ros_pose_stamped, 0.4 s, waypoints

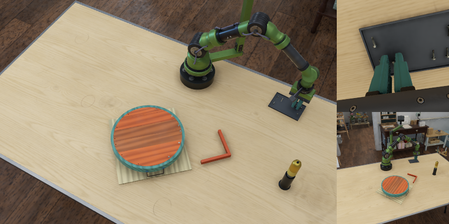R 309 373 27, 0 0 -100, -78 -63 0, 11. Camera 1132 -463 1468, -54 15 -83, 28 96 -1
pose: {position: {x: 0.3091, y: 0.3728, z: 0.0266}, orientation: {x: 0.902, y: -0.431, z: -0.002, w: 0.000}}
gripper: {position: 0.0111}

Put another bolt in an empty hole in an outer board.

pose: {position: {x: 0.3104, y: 0.3711, z: 0.0164}, orientation: {x: 0.901, y: -0.435, z: 0.003, w: 0.004}}
